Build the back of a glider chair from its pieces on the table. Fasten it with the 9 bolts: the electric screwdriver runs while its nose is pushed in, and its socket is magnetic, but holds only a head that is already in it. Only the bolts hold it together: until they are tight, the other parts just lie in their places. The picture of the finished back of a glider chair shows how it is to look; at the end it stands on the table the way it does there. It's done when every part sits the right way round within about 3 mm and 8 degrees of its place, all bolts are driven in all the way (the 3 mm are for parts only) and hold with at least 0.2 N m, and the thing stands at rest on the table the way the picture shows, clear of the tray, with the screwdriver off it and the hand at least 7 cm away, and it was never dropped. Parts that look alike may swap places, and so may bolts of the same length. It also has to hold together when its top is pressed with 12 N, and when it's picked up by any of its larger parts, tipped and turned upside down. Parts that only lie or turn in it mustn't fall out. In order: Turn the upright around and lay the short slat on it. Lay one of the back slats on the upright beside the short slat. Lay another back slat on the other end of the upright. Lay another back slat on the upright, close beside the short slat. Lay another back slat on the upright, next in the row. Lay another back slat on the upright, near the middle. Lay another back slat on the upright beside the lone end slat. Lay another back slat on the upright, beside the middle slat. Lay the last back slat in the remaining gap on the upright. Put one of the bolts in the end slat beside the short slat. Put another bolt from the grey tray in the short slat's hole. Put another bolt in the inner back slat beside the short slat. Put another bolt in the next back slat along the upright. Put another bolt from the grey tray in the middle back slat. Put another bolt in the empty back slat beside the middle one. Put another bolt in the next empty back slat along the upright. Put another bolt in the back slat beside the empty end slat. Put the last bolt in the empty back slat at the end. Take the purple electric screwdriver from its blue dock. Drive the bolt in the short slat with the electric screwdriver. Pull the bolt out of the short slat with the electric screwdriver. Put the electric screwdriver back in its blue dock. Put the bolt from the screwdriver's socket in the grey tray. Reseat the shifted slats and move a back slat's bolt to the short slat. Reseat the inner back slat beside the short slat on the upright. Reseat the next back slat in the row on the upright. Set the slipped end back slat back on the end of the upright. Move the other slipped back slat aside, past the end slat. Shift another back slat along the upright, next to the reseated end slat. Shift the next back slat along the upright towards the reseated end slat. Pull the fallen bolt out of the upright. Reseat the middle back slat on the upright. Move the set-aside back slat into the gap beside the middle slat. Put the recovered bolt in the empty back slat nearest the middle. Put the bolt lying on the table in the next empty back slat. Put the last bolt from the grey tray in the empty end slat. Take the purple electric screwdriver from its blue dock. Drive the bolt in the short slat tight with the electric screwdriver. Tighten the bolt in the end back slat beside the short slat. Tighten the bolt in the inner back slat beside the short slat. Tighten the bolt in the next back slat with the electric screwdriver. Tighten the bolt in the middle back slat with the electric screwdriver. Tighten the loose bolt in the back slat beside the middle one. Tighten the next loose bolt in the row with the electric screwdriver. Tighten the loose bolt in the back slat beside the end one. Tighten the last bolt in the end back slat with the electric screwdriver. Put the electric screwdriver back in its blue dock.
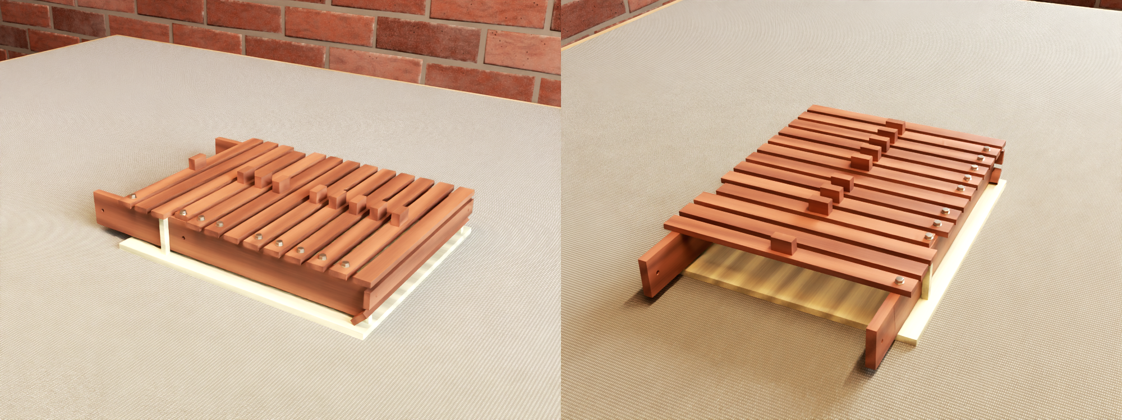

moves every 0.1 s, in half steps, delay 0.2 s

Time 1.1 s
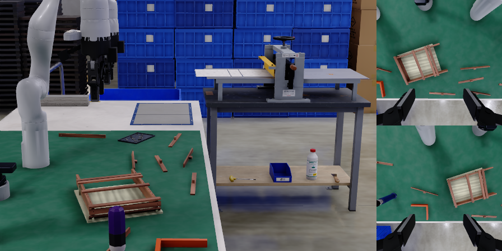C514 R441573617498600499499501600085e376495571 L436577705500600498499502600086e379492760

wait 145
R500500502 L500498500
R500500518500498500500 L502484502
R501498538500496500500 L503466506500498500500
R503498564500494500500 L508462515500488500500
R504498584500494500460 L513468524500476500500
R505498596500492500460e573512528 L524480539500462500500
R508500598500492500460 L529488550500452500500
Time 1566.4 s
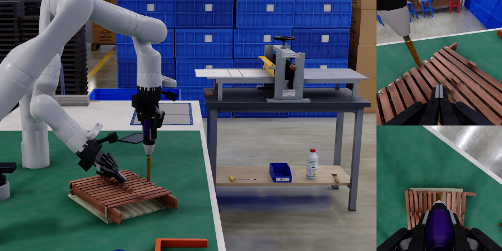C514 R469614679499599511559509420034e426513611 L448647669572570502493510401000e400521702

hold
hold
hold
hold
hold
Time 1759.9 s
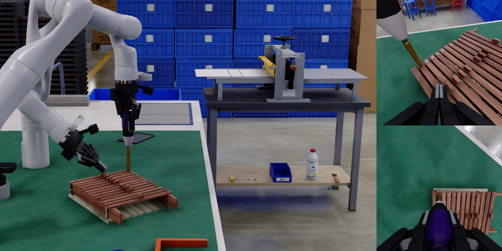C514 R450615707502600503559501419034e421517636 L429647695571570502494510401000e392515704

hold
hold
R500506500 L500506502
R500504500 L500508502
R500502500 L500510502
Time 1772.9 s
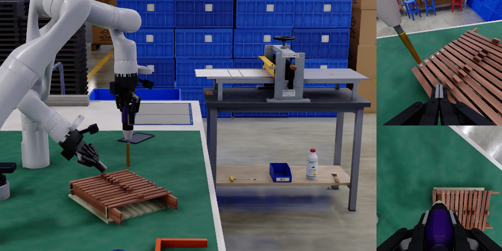C514 R450609707502600503559501419034e419516635 L429647695571570502493510401000e392514705

R502446484 L459418496500500500540
R504444467500498500500 L451424497500498500524
R504452445500496500500e491474451 L453434498
R506466426500496502500 L460448500
R504480413500496502500 L470464500
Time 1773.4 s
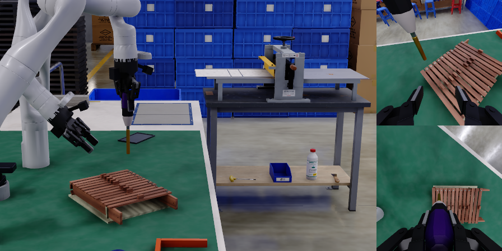C514 R451596704503600503559501419034e416512632 L421626695571570502493510401061e380499725

R505488404500494500500 L482476500
R504492400500494500500 L490486499
R506492400500494502500 L494494499
R506492400498494502500
R508494400498494500500
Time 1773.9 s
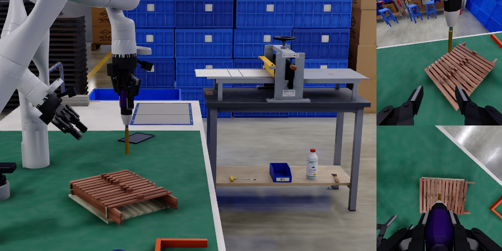C514 R452591681503600504563501422034e410503613 L414617695571570503494510401061e374495734

R506494398
R506494398500496500500
R504494398500494500500
R504494398498494500500e458488457
R506494398498494500500
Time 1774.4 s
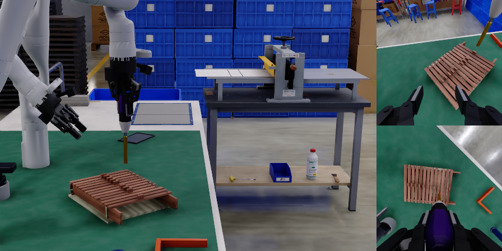C514 R454590654502600504567501426034e398497598 L413617695571570503494510401061e374495734

R508494398500494502500
R508496398500494502500
R510498398
R508496396498494500500
R508496396498494500500
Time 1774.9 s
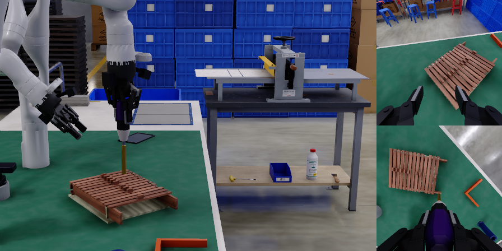C514 R455589626502600504571502430034e386494589 L413617695571570503494510401061e374495734

R506492398500494500500
R506490400500496500500
R506490400500496500500
R507492402498494500500
R508496400498494500500
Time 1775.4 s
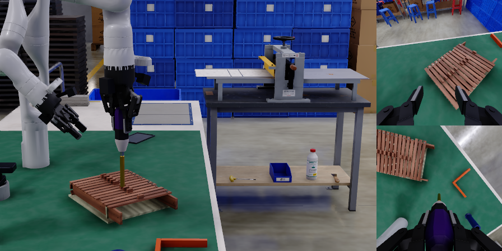C514 R457588599502600504575501434034e380493585 L413617695571570503494510401061e374495734

R508496398500494500500
R508496396500496500500
R506496398500496500500e512512458
R506496400498494500500
R506492398498494500500
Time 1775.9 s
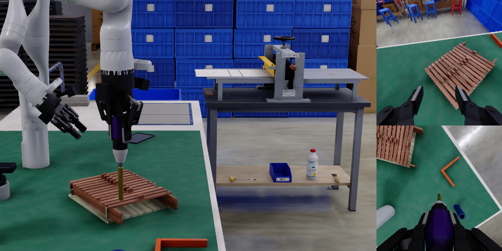C514 R459587574502600504578501438034e381494578 L413617695571570503494510401061e374495734

R506488400500494500500
R508488398500494500500
R508490398500494500500
R507502406
R506532426498498500500
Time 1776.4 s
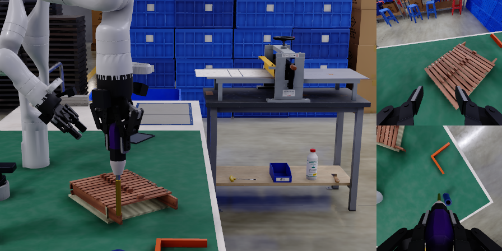C514 R461585545501600504582501442034e385498566 L413617695571570503494510401061e374495734

R506560453
R503574479
R499572496
R498570502
R498564502e503510481
